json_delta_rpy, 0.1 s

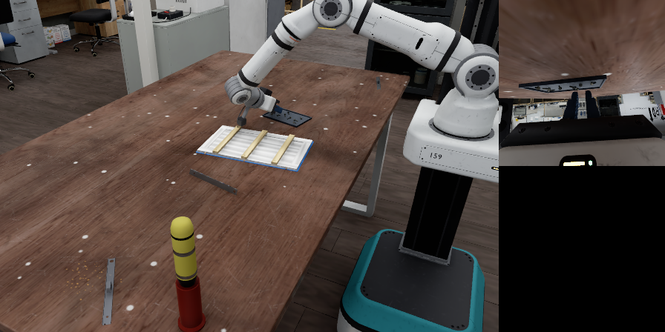R -3 -580 33, -81 24 -54, -29 -96 0, 13. Base. Camera 1252 -32 603, -76 -40 -51, -46 89 0

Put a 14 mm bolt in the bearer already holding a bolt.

{"arm": {"position": {"x": -0.5, "y": 0.8, "z": -3.2}}}
